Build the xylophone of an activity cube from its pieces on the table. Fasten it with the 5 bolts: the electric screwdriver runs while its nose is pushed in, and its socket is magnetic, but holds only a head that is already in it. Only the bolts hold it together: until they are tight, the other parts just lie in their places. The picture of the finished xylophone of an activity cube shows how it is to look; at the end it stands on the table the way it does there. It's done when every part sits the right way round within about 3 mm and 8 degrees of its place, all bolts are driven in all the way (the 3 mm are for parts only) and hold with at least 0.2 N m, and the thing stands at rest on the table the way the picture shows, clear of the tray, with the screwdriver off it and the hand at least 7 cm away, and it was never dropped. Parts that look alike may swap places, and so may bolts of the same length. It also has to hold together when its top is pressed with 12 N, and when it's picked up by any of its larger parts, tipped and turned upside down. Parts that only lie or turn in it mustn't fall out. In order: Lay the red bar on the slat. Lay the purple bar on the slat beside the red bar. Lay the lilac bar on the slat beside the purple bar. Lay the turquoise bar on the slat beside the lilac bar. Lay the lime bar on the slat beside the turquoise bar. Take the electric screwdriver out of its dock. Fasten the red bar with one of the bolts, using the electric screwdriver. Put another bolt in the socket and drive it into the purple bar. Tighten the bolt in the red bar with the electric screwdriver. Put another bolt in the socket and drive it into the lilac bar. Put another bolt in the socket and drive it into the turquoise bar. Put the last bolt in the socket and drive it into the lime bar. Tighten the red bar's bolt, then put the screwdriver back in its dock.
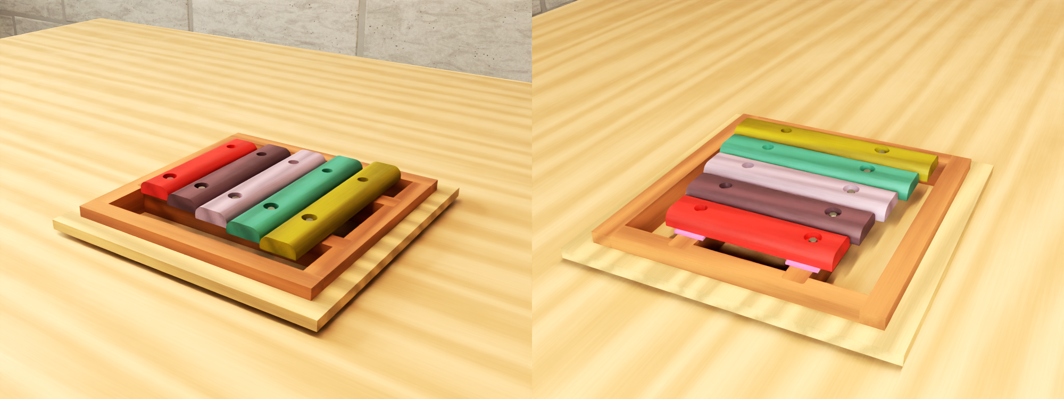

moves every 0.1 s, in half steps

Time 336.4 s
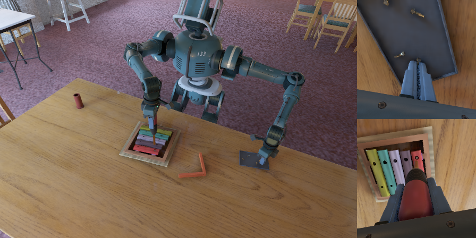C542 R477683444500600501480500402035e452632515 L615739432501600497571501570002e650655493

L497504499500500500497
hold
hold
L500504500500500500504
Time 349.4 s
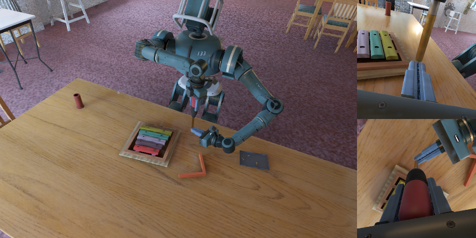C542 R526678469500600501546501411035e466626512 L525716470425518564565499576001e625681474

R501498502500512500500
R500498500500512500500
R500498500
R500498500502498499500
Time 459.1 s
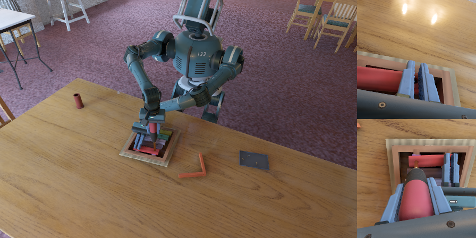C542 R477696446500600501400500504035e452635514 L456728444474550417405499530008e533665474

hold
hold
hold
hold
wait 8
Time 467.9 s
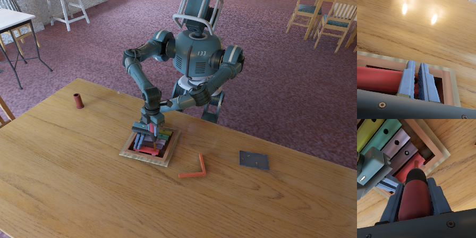C542 R478696443500600500566500424035e449639514 L456728444474550417405499530008e533665475

R500500500500536500500
R500502500500536500500
R500504500500536500500
R500506500500538500500
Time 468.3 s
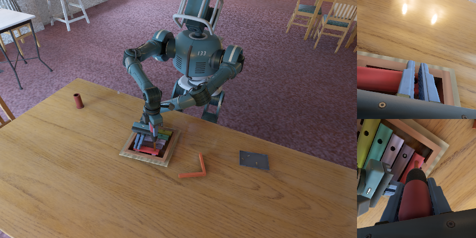C542 R478696443500600500546500411035e450639514 L456728444474550417405499530008e533665475

R500506500502538499500
R500508500502536499500
R500510500500536500500
R498510501500538500500 L500506504
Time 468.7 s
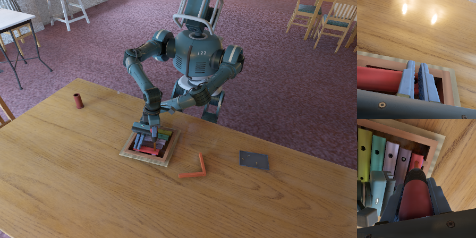C542 R477696443499600500517500402035e450639513 L456728444474550417405499530008e533665475

R497510499501538497500 L501506506
R497512499501540497500 L502508508
R500512500500538500500
R500510500500536500500 L503508510
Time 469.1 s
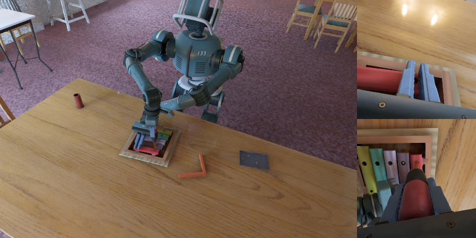C542 R477697444500600500489500401035e450639513 L456728444473549417405499530008e533665475

R500510500500526500500e503496501
R500510500500512500500 L501510511
R500510500 L501512511
R500510500500500500500 L502512513
hold
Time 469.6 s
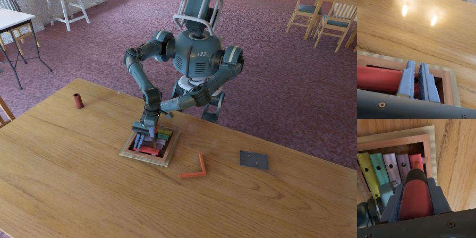C542 R477697444500600500480500402035e451638514 L456728444473549417405499530008e533665475

L503512514
hold
L503514514
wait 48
L501516515
hold
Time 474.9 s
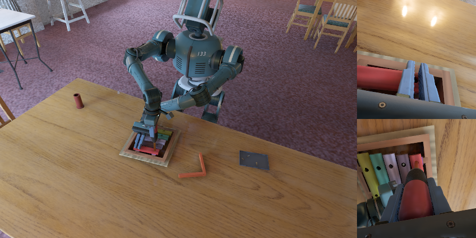C542 R477697444500600500480500402035e451638514 L456727445473548416404499530008e533665475

L502516517
L502518517e504514500
hold
Le506518499
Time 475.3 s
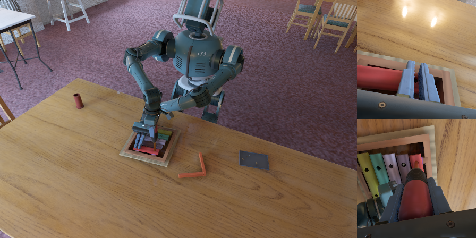C542 R477697444500600500480500402035e451638514 L456727445474547416404499529009e533667475

L501518520
hold
L502520521
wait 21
L503522523
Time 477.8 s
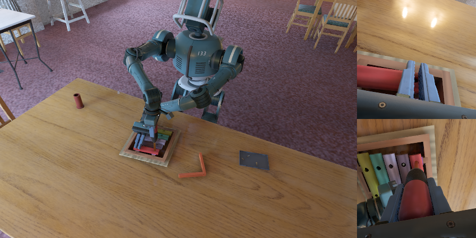C542 R477697444500600500480500402035e451638514 L456727445474547416404499529008e534668475

L504524525
hold
L504526525
hold
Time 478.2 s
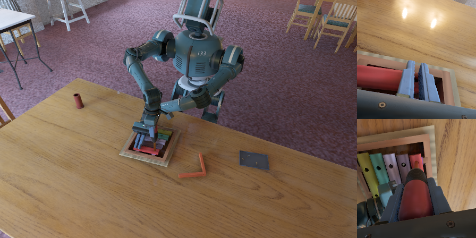C542 R477697444500600500480500402035e451638514 L456727445474546415404498529008e534668475

L504526527
L503528528
hold
L504528530
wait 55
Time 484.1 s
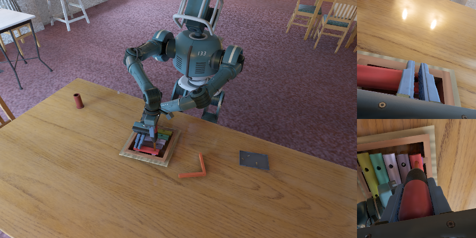C542 R477697444500600501480500402035e451638514 L456727445474546415404498529009e534668475

hold
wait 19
L502528526
L503526523
L502524521
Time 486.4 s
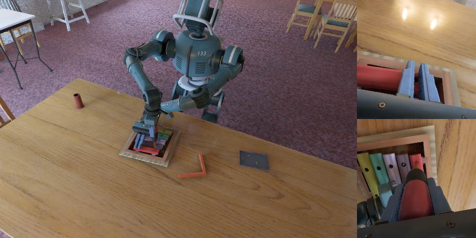C542 R477697444499600500480500402035e451638514 L456727445474546415404498529009e534668475

L500522518
L501520515
L500520513
L499518512
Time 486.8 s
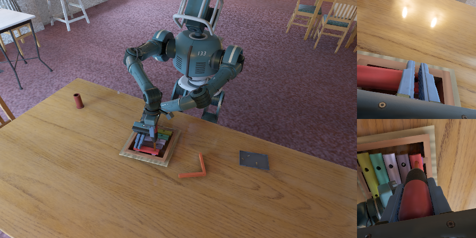C542 R477697444499600500480500402035e451638514 L456727445474547416404499529008e534668475

L500516509
L499514507
L498512505
L498510501
